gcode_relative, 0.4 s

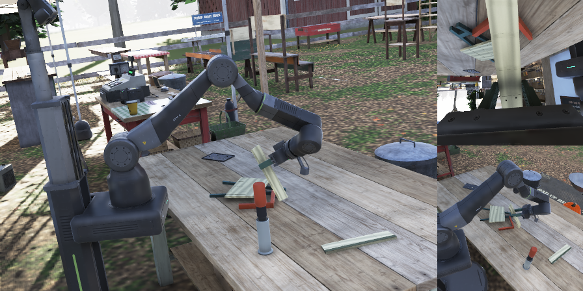R 552 112 173, -64 59 -49, -66 -75 -3, 44. Base. Camera 437 -1585 740, -3 96 -27, 99 0 -11

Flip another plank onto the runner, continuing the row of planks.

G91 G1 X-24.2 Y21.5 Z-5.0 A-5.5 B-5.3 C14.4 S41.4
